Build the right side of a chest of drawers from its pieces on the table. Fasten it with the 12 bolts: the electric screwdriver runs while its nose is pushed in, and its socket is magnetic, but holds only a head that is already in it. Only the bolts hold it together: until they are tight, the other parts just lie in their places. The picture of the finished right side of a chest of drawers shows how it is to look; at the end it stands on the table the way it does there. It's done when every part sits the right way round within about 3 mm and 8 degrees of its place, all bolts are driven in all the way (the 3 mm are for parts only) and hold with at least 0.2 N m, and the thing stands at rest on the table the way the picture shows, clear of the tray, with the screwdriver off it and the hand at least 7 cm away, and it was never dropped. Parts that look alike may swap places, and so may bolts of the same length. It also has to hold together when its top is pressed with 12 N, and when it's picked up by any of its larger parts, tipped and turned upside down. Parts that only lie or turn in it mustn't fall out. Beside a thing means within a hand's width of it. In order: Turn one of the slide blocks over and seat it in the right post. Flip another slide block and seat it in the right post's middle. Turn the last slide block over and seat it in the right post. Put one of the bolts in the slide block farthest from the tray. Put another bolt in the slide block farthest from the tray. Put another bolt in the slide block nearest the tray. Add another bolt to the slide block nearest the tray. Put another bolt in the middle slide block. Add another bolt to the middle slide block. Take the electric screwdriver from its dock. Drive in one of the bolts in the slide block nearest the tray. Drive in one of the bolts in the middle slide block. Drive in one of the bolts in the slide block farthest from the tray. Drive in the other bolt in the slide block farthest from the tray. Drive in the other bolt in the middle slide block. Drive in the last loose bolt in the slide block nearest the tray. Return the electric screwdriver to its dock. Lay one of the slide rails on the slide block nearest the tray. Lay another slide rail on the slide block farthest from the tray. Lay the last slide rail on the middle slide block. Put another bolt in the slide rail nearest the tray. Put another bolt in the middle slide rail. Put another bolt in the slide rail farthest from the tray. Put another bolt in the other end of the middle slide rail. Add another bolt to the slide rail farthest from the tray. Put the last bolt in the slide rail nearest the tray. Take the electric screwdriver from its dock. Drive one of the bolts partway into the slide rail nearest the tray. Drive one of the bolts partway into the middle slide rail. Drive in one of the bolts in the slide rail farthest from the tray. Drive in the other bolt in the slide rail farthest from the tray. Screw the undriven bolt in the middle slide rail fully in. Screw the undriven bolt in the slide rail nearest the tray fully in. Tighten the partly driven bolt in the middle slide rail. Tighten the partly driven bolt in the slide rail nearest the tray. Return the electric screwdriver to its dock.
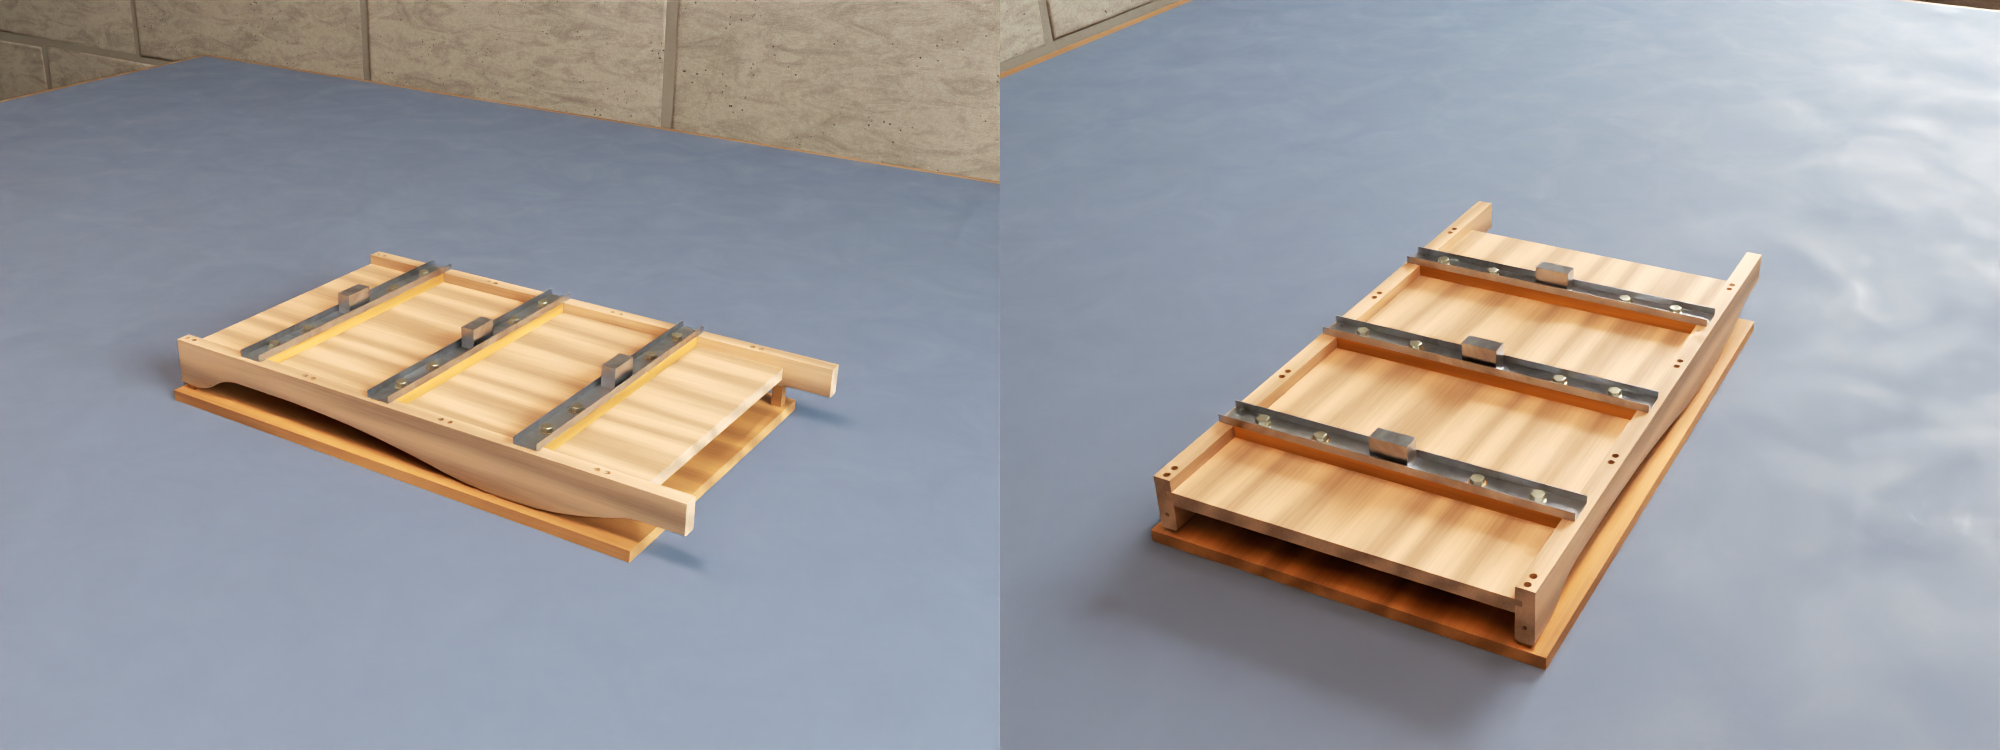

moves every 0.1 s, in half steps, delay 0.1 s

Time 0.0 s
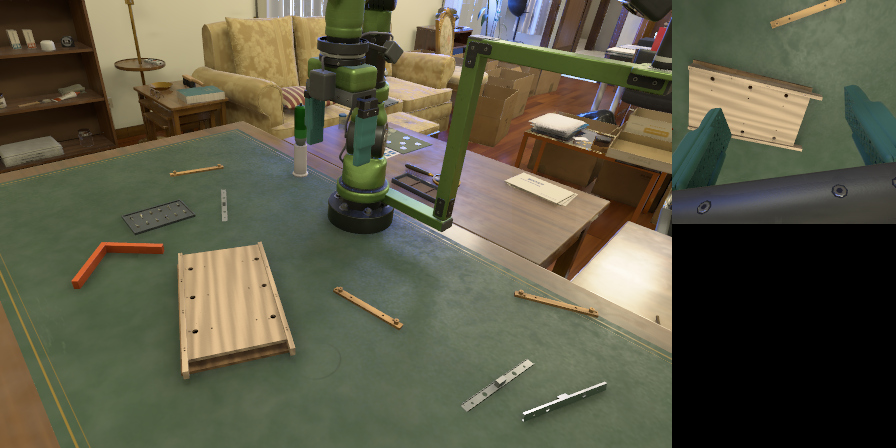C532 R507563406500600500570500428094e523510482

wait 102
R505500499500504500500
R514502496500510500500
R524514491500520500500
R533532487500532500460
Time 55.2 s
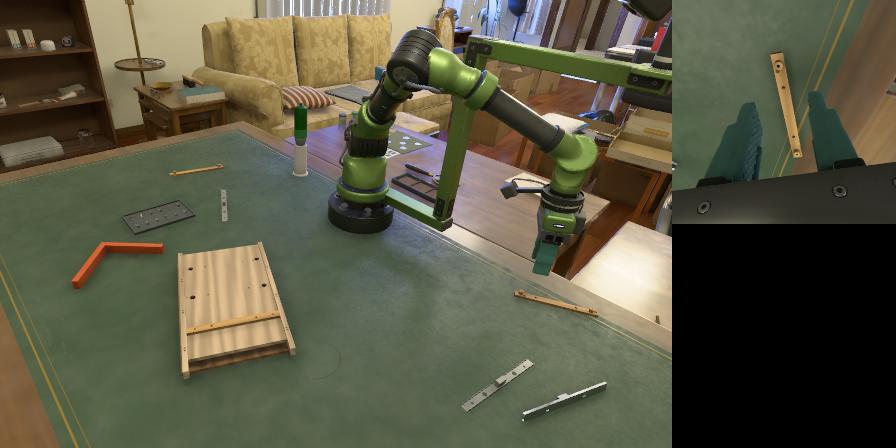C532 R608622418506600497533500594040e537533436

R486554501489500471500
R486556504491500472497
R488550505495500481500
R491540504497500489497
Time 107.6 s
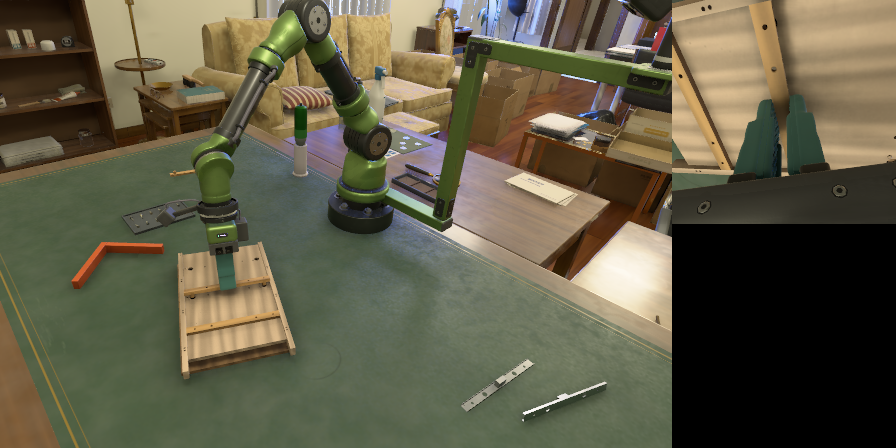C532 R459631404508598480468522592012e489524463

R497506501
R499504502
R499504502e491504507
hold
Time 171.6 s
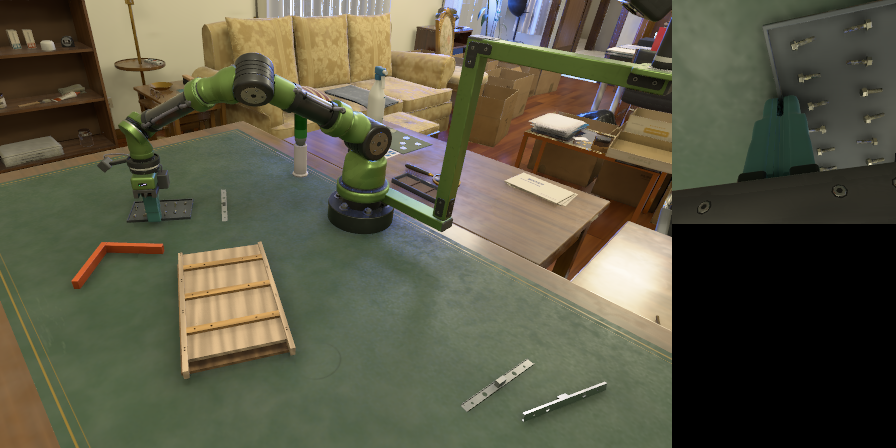C532 R399640473500600499479501598003e467549455

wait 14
R500502504
R500502500500500500514
R500502500500500500506
hold
hold
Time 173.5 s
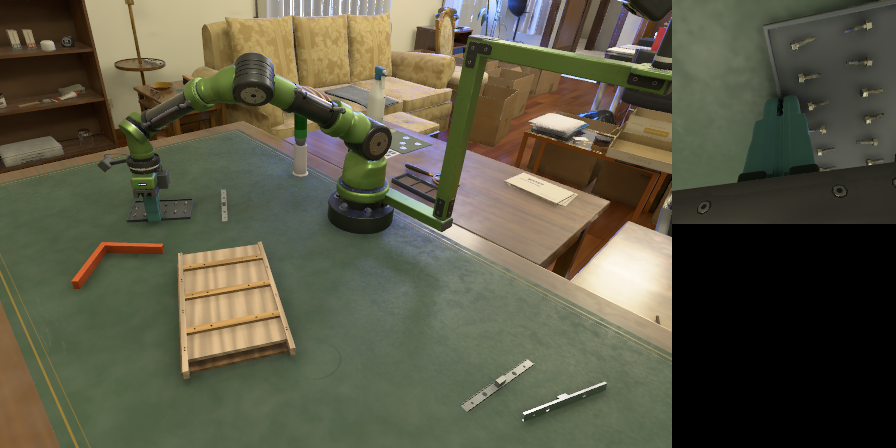C532 R399640473500600499480501598003e466549456

hold
R500498500
R500492500
R499486497499494502500
R498484496498484503500
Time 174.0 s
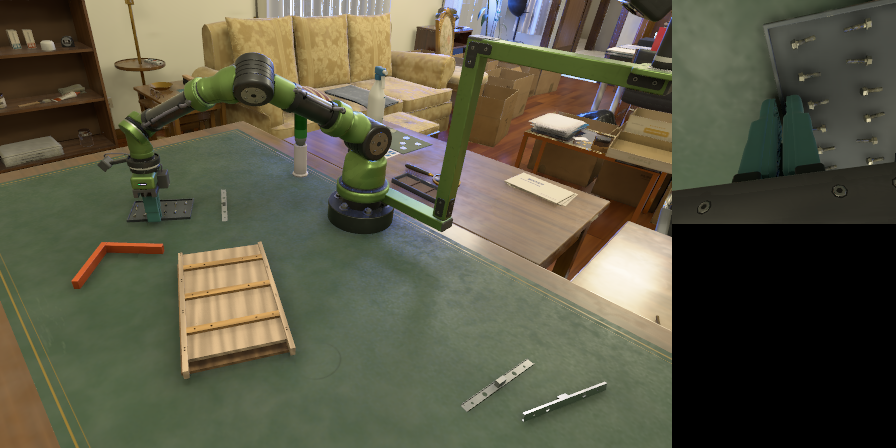C532 R399640473500600499480501598008e467549455

R497486494499472506500
R495492493498460508500
R495498493497450510500
R495498493494446510500
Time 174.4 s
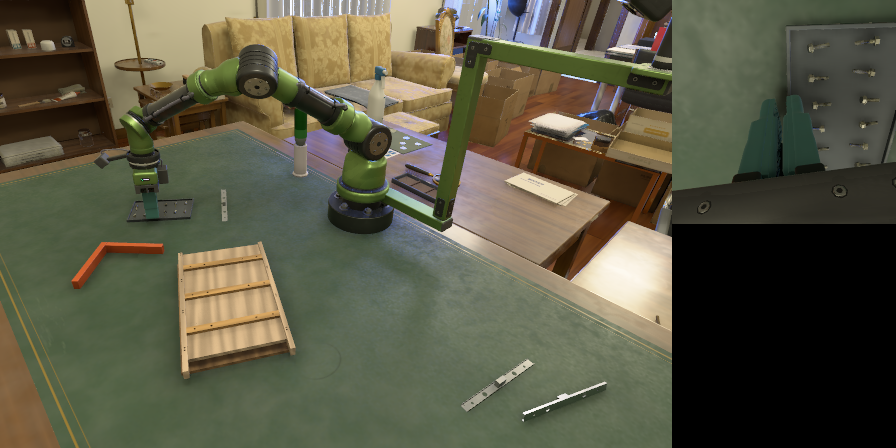C532 R398637472497600498465501594008e468546457

R496498491492448509500
R496498491492448509505
R496498491490446508500
R499500490491446507500
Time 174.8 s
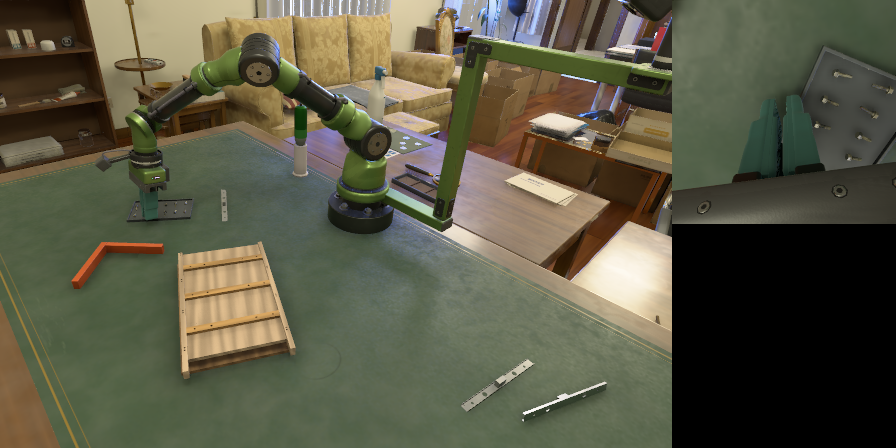C532 R397637469491599489427501569008e469541463

R499498490490448506500
R499498490488448505500
R499498490488446505500
R499500490489446503500
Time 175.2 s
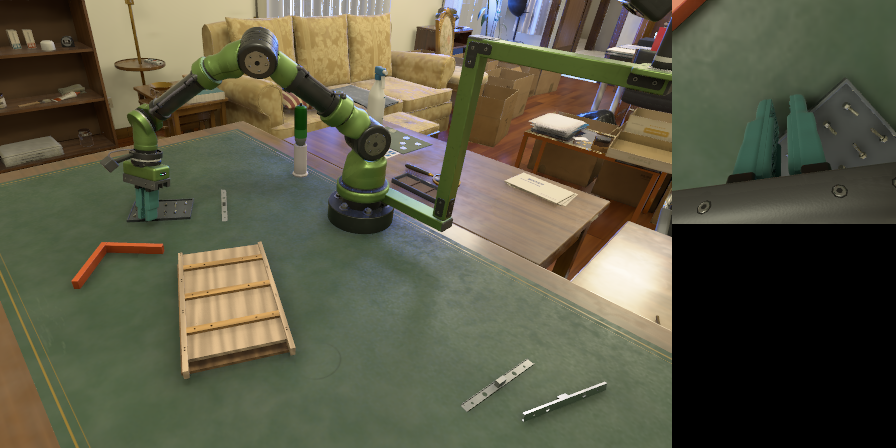C532 R397636467493597478406501534013e466540471

R501500491490448501500
R502498492488448500500
R502498492487446499500
R503498490488446497500
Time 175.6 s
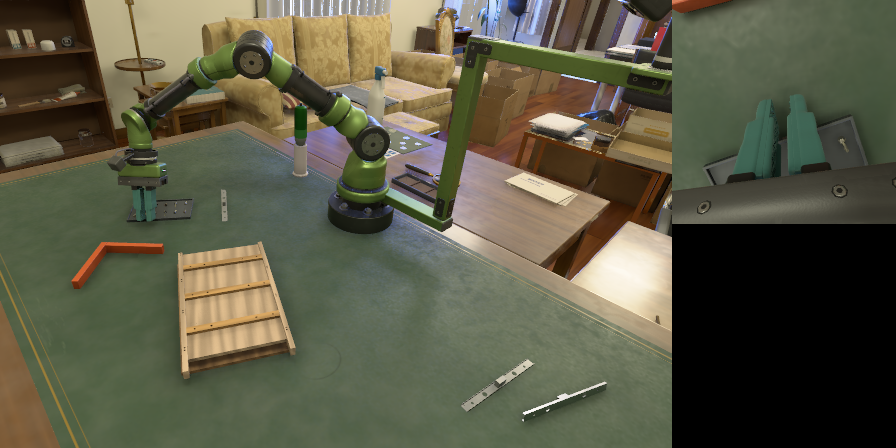C532 R397636465503595469400501494013e463543477

R503498490489446498500
R504498493489446496500
R504498493490448494500
R503498495490448494500
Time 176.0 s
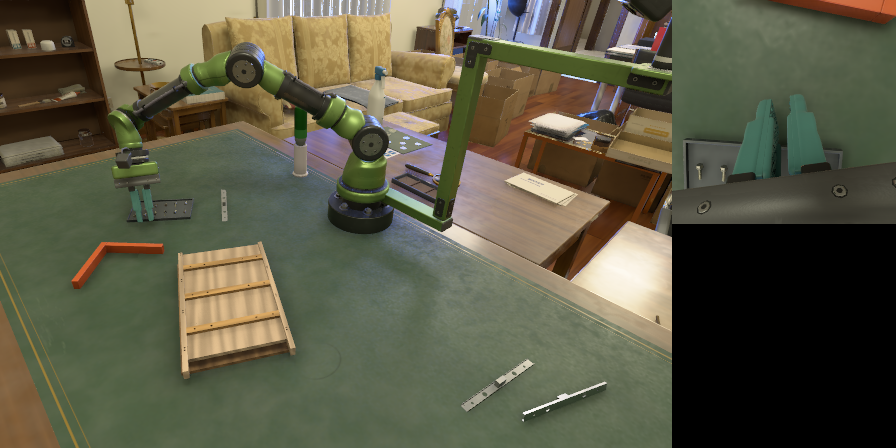C532 R397636463519592465411501454013e457550482

R507498495491446492500
R513498498492446490500
R520498498493448491500
R526498499493448491500
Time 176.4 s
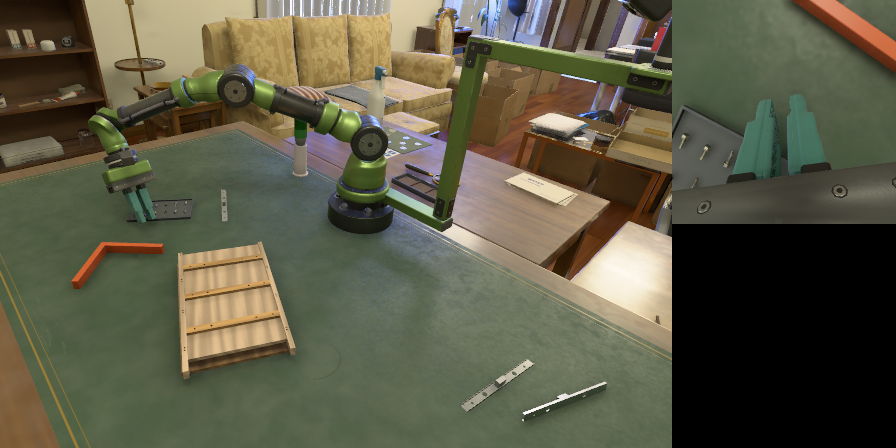C532 R399635463537588470437501423013e452561483

R532498500494446490500
R538500506495446488500
R538498506495446488500
R535498507498446487500
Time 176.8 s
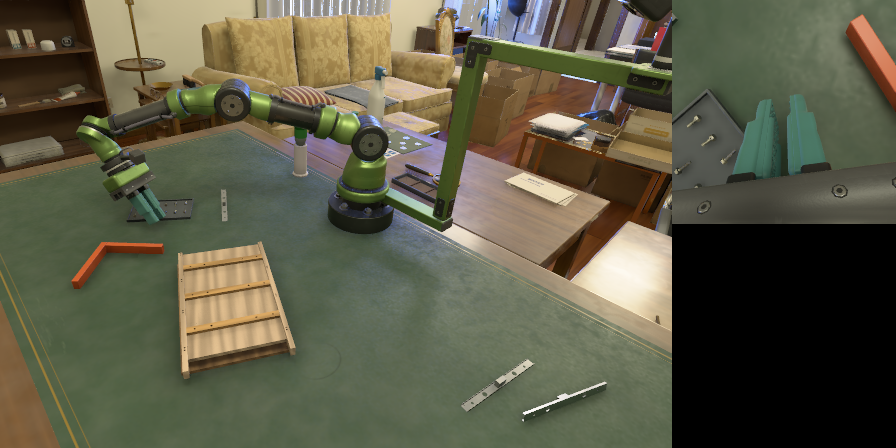C532 R406635463553584485472500404013e451567480

R532498509500446488500
R526498511500446488500
R519496511503448488500
R513496513503448488500
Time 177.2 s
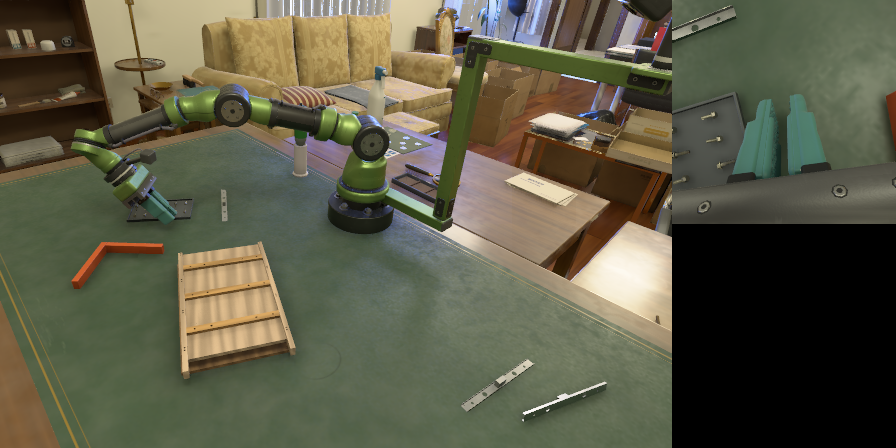C532 R413634465561579508513500401013e451568474

R509498512504446489500
R503498511506446490500
R495498509506446490500
R488498509506446490500
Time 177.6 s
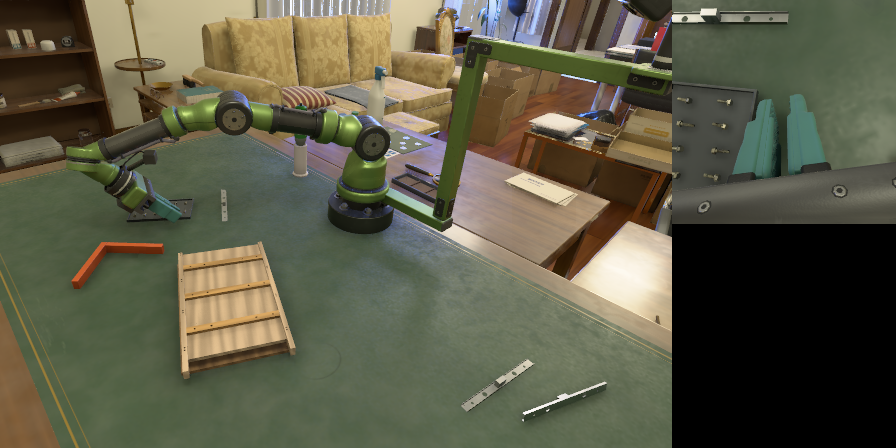C532 R414634467559573535551500414013e453570467

R481496505508446491500
R476496502510448492500
R468498500510448494500
R461498496510446494500
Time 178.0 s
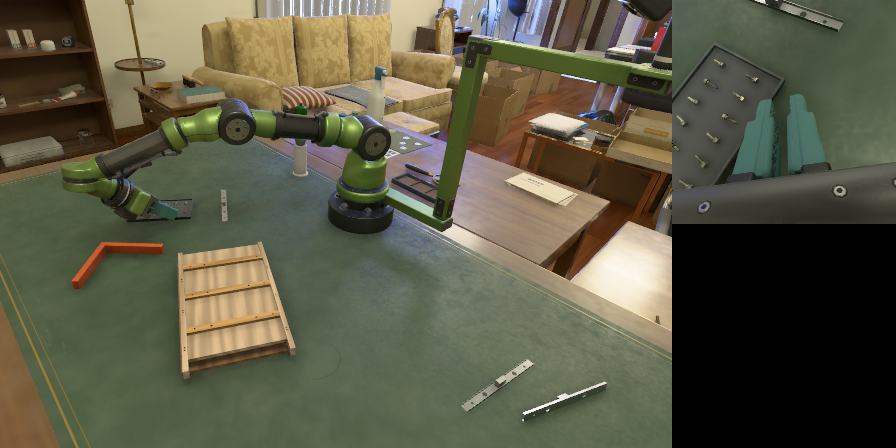C532 R411633469544566561581500441013e455572459

R455496490509446496500
R451496485511446497500
R451498481513446498500
R450498478512448500500
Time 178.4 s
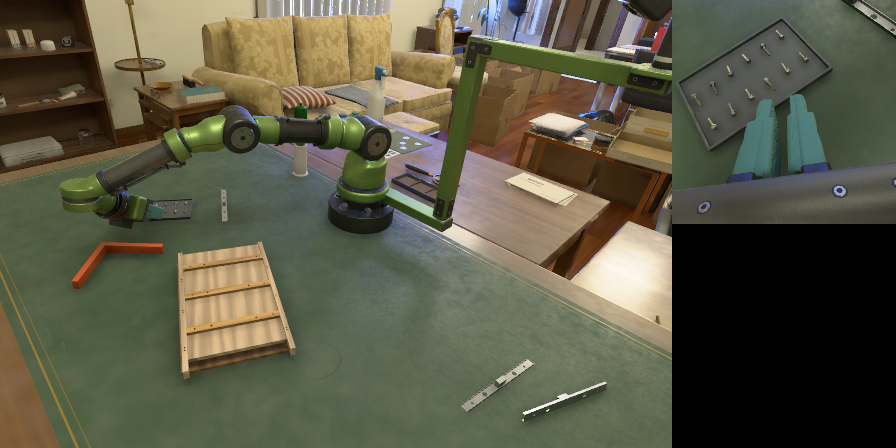C532 R401632467517560578598500479013e458573453

R454496480511448502500
R463496483511450502500e515458495
R479496485508462502500
R489498491504474500500
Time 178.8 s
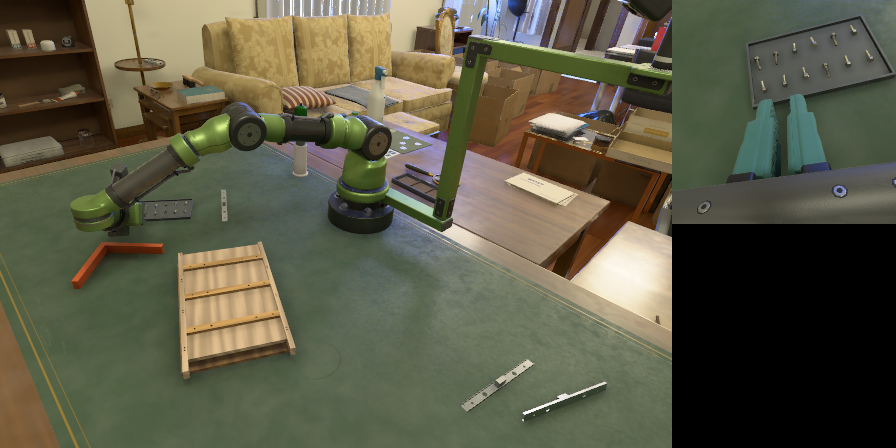C532 R392632462485552584598500518013e462569449

R496500495502486501500
R498500499
R500500500500500500500
hold
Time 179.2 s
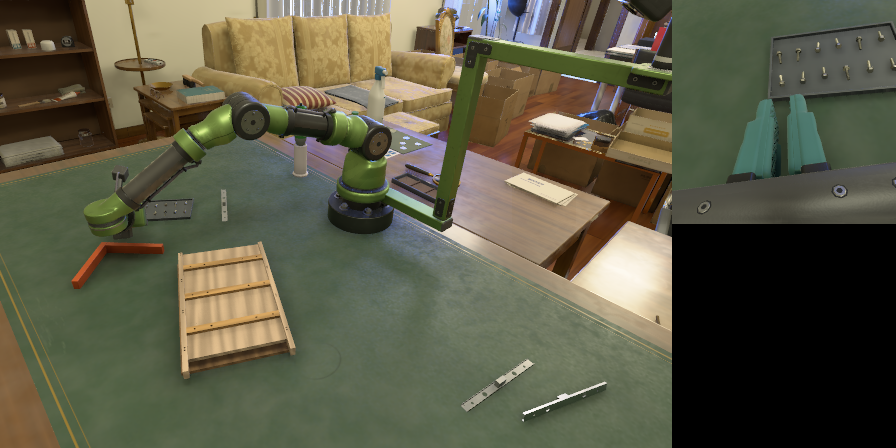C532 R390631461474550583595500530013e463565449

hold
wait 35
R501500503
R501502510500504500500
R501502522500512500500
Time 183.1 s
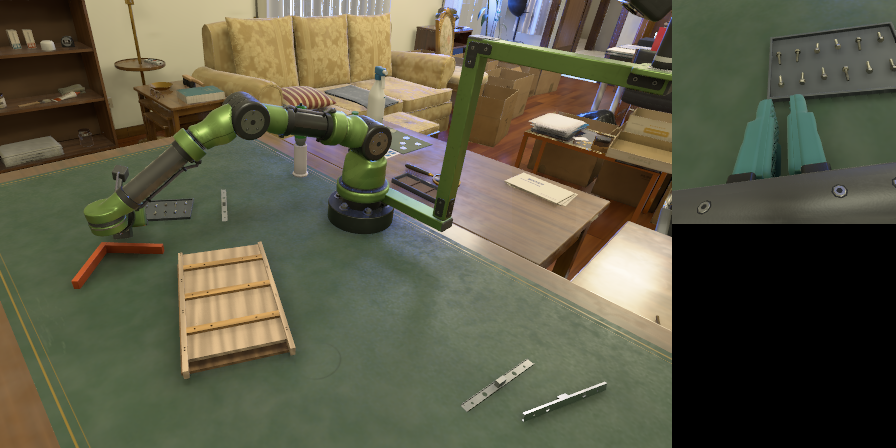C532 R390632462475550583596500529013e463565449

R503504534500520500500
R504506544500522500500
R504510549500520500500
R500512547500516500500
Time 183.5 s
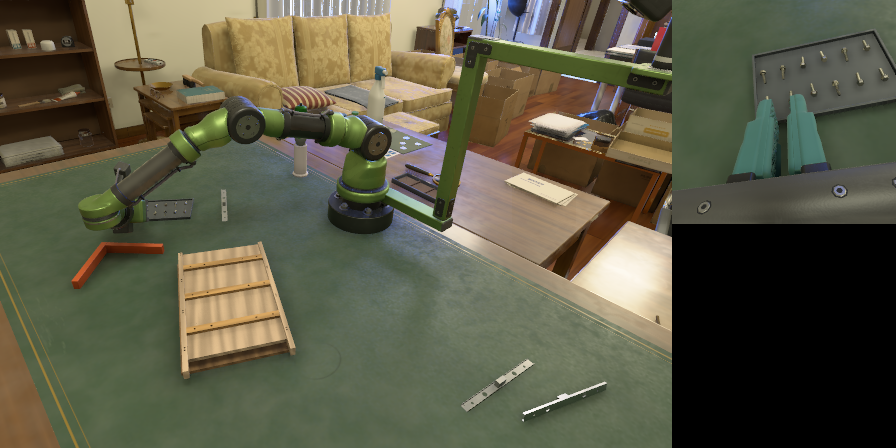C532 R391633470487550586599500515013e461568451

R498516536
R497518524
R499516513
R500514507
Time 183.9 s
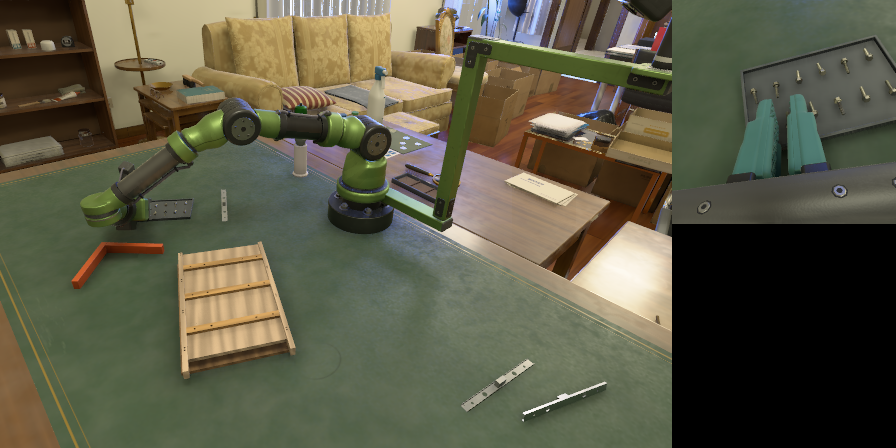C532 R391636477491550586599500510013e458570455

R501510503
hold
hold
R500502500500500500487
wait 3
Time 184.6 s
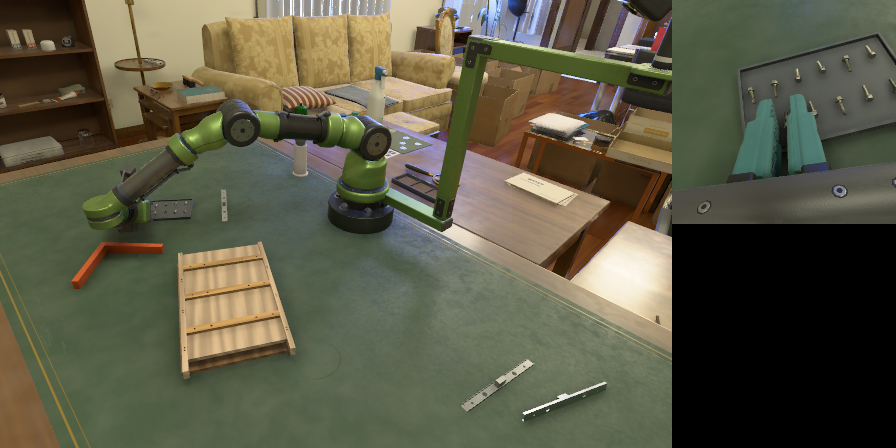C532 R391638477491550586599500510013e458570455

hold
hold
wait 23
R501496498
R503490495
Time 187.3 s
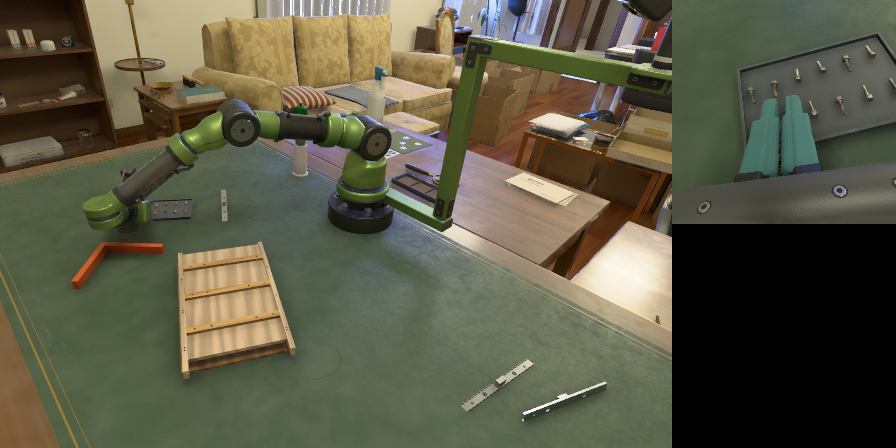C532 R391638477491550586599500510006e458570455

R513476487496500500500
R527466474491500499500
R542460455483498497500
R555460442476496497500
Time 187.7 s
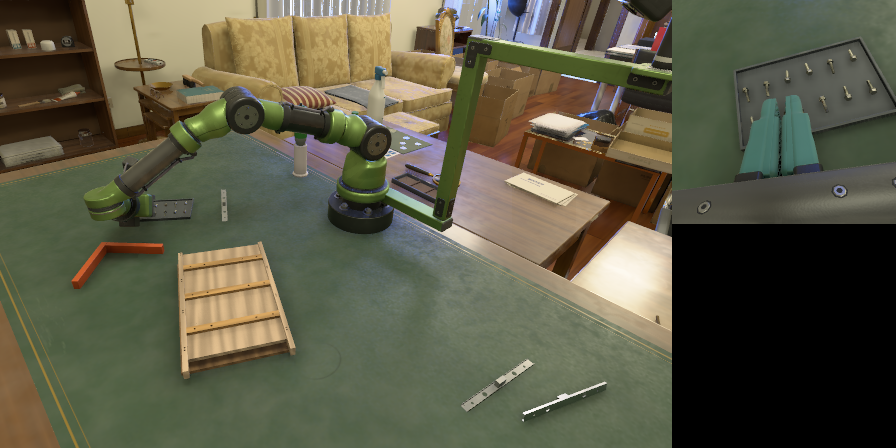C532 R394633474491553584599500511006e460564455

R562464434470494496500
R565468434468496495500e537422524
R565474434469496493500
R565478434469496493500
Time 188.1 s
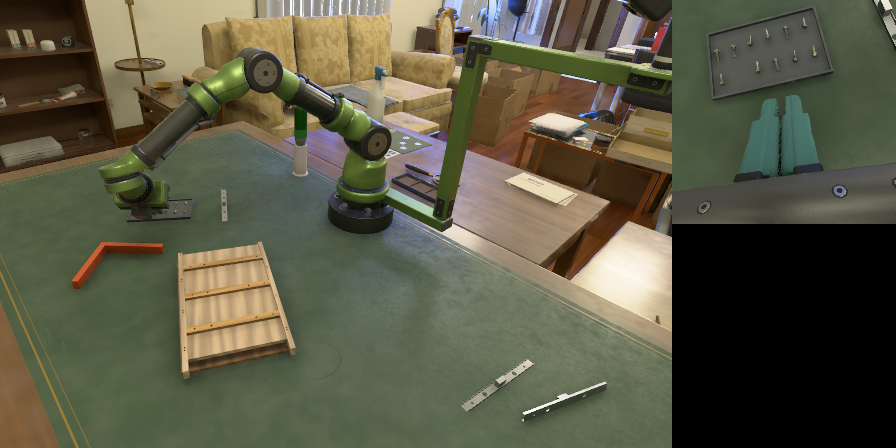C532 R409624459489572569599500515006e468545457

R564482431468496495500
R564482431468496495500
R566486432469494493500
R566488432470494492500
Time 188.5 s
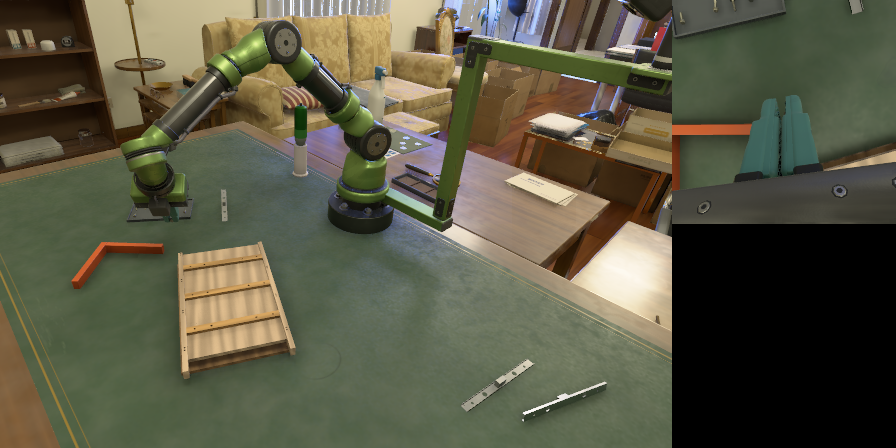C532 R423620443490586549598501519006e476534462

R563490433468496491500e522472527
R564492431467496492500
R564494431469494493500
R567496430470494492500
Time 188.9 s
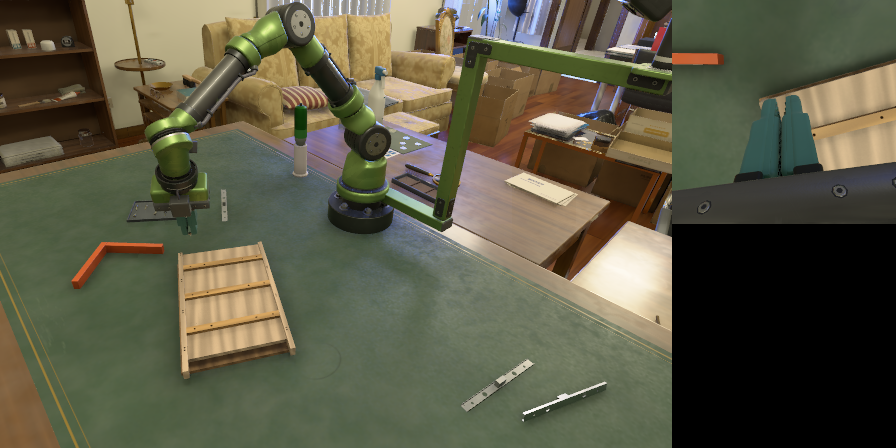C532 R437618428493596527597500523006e482527467

R567498430468494491500
R567500430468494491500
R567504430468496491500
R565506429468496491500
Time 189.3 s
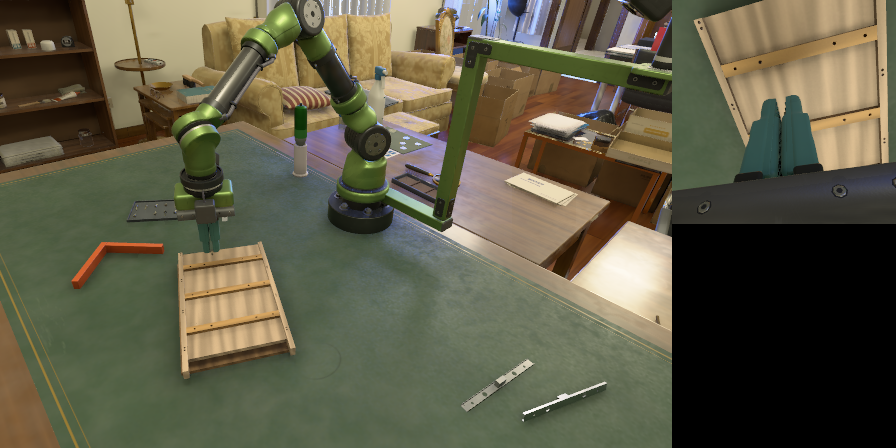C532 R452618413499600504596500528006e486523470

R565508429468494491500
R565510429468494491500
R563514433473496491500e487508499
R557518438477496491500
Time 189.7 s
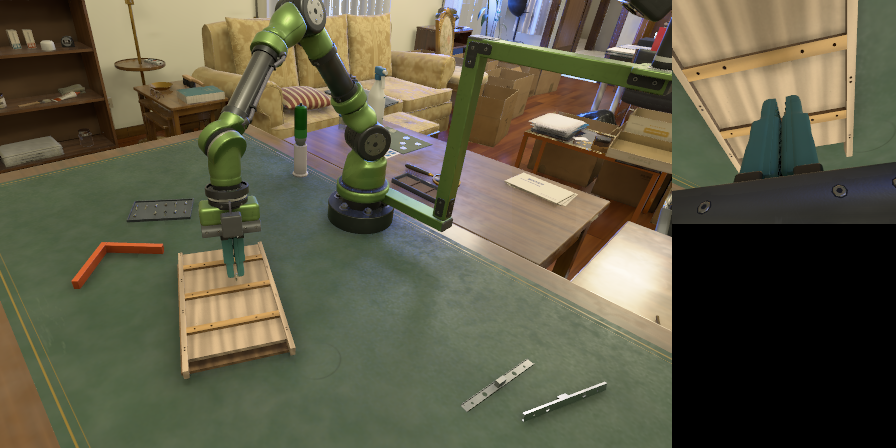C532 R466620397506598481595500531006e487523470

R541516454484496495500
R525512473492498498500
R512506488
hold
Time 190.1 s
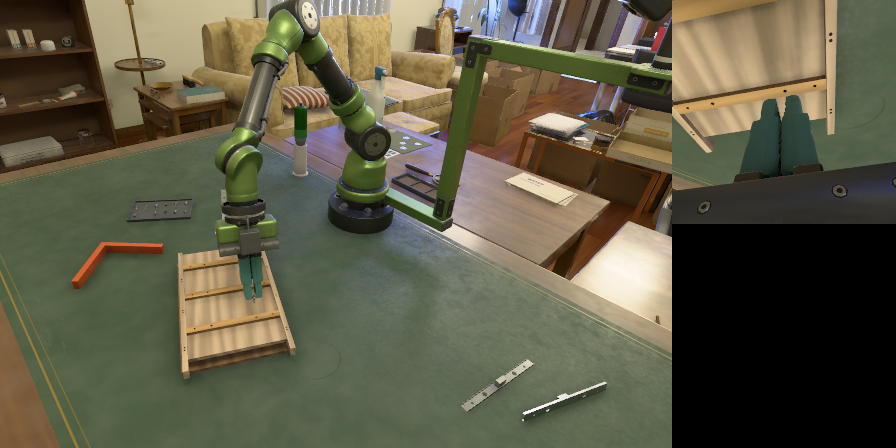C532 R475623389510595472594500533006e484525468

R498500499
hold
R500500500
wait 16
R500504500
R500512500
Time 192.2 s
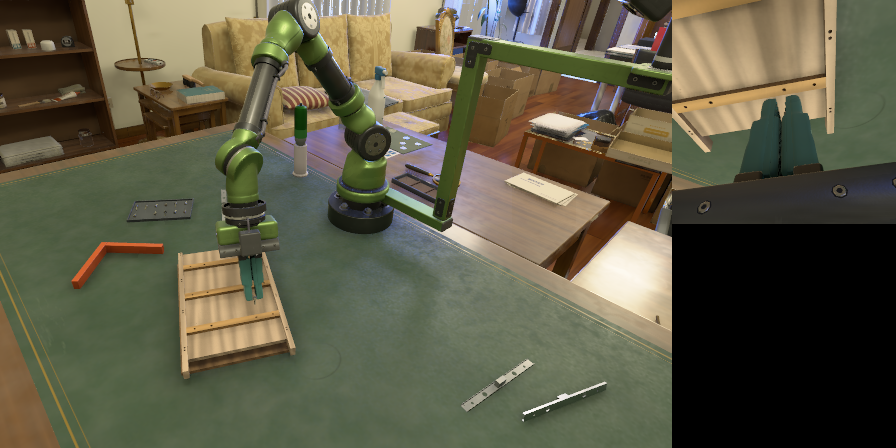C532 R474623389510595472594500533006e484525468

R503522499
R503528499
R500528500
R497518501
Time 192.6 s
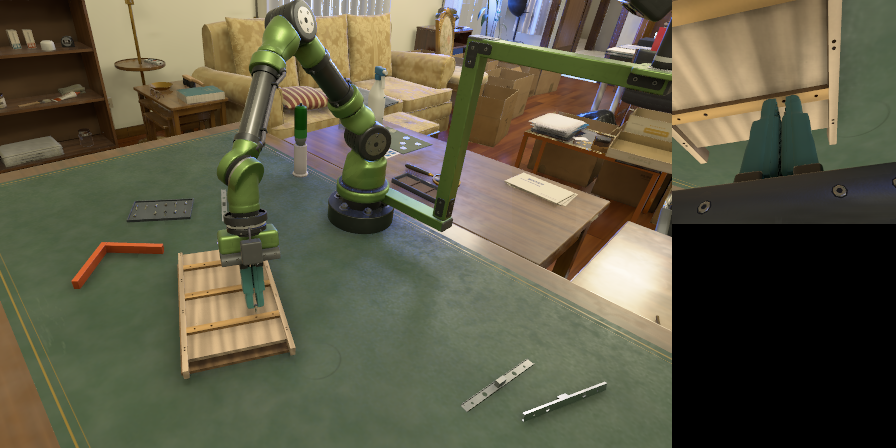C532 R475628389510596472594500533006e483527466

R498510499
R501506498
hold
R502502501
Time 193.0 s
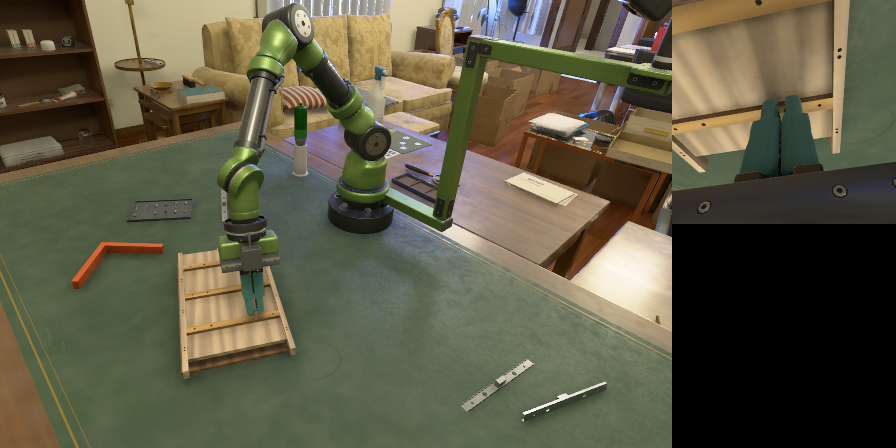C532 R475630388510595472595500533006e482528465

hold
R499500502
hold
hold
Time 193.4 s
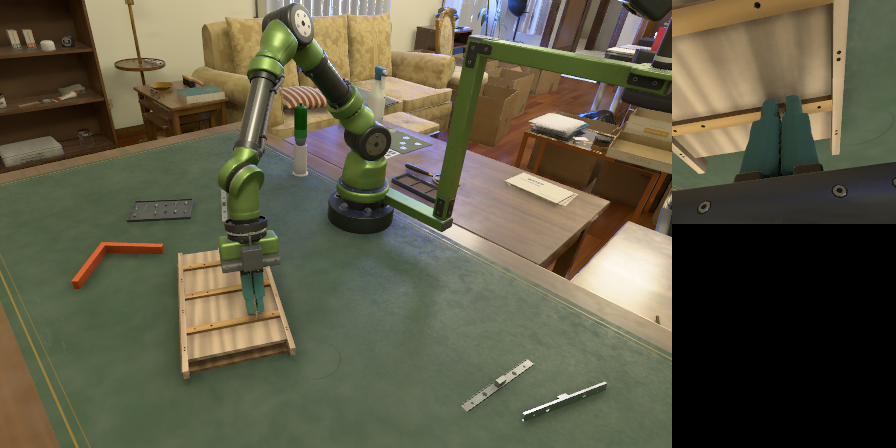C532 R475631389510596472595500533006e482528465

hold
R501502498
hold
R502500501
R501500503
R499502502
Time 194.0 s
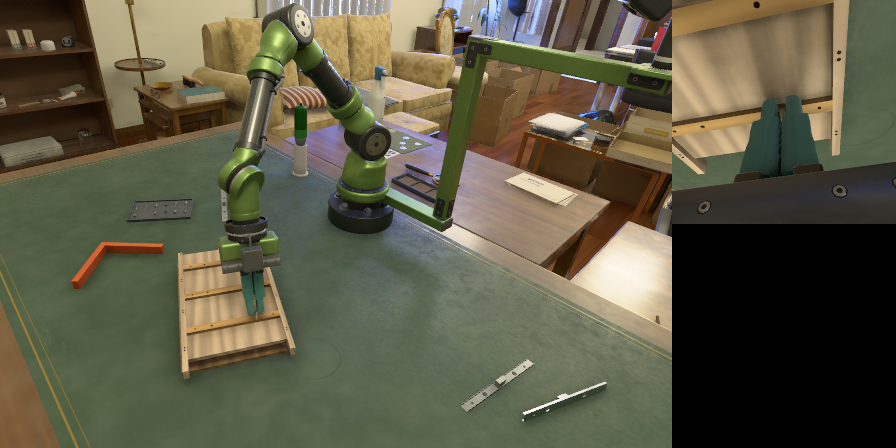C532 R475631389510596472595500533006e482528465

hold
R500502500
hold
hold
hold
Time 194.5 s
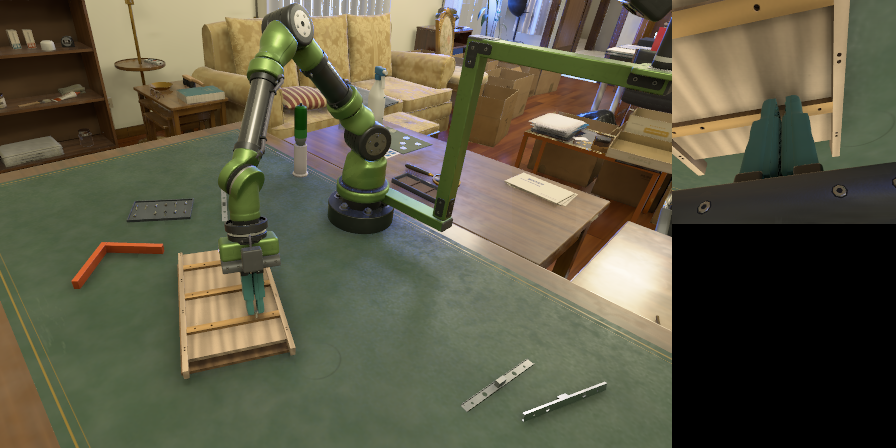C532 R475631389510595472594500533006e482528465

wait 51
R500502500500500500514
R498504499500500500504
hold
R500496500
R500490500
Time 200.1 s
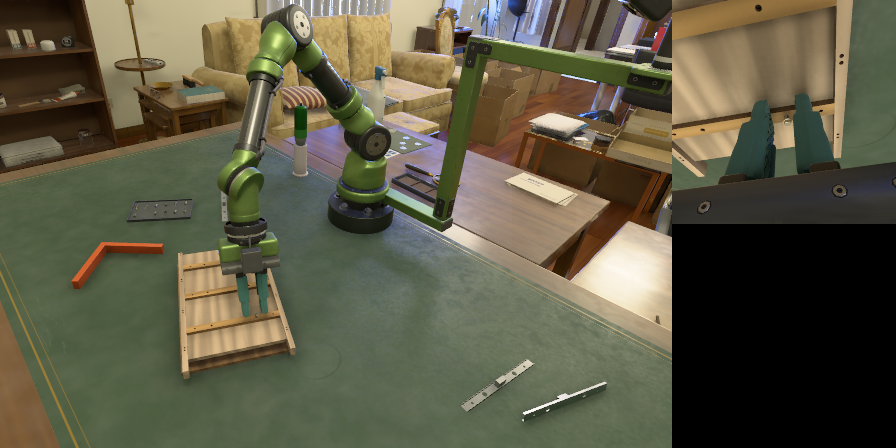C532 R475632389510595472594500533020e481528464

R495484509502500501500
R486476520505500503500
R470474540516502505500
R452478562527504509503
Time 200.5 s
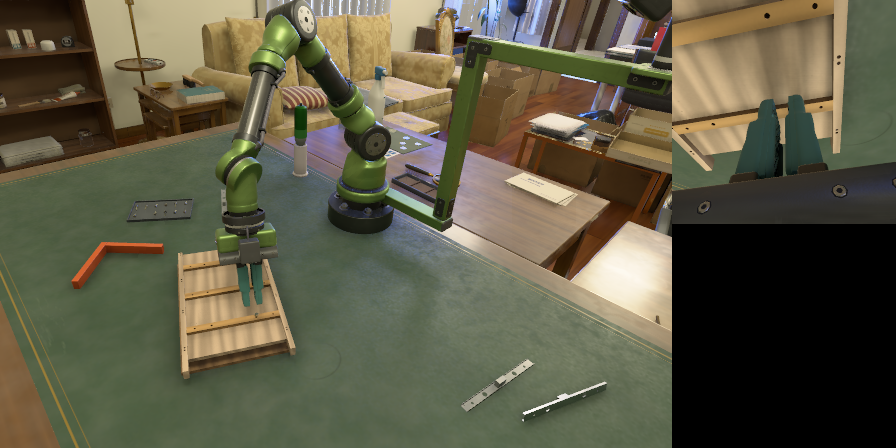C532 R472627392508597475595500533010e483526466

R440484578535506511500
R435490587540508512500
R433496591542508511500
R436500590544506512500
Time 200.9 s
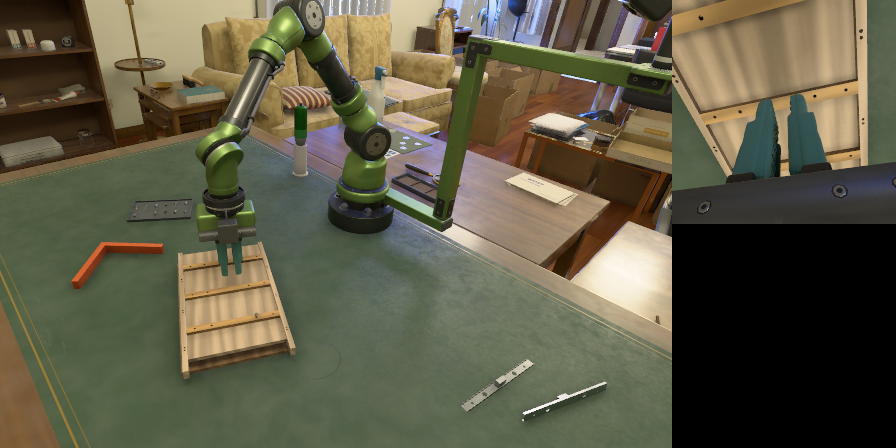C532 R459624409500600501596500528013e487524467

R435504592544506512500
R435506592544506512500
R435508592544506512500
R436508590544506512500
